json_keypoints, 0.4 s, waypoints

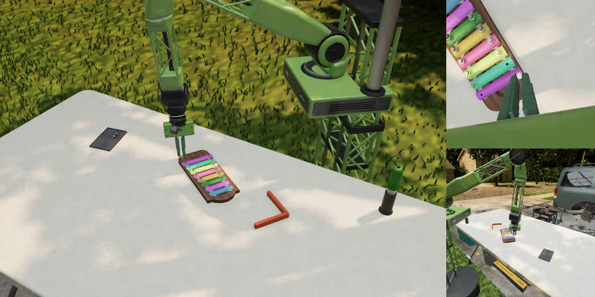R 644 145 50, -3 33 -94, 100 1 -2, 8. Base. Camera 732 1566 1123, -14 -80 -59, -99 17 1
{"arm": {"points": [646.9, 105.4, 163.3, 629.7, 145.1, 50.5, 657.7, 145.4, 49.8]}, "base": [0.0, 0.0, 0.000]}

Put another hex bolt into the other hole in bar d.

{"arm": {"points": [630.5, 111.7, 154.0, 613.6, 162.5, 46.2, 633.6, 164.2, 45.7]}}
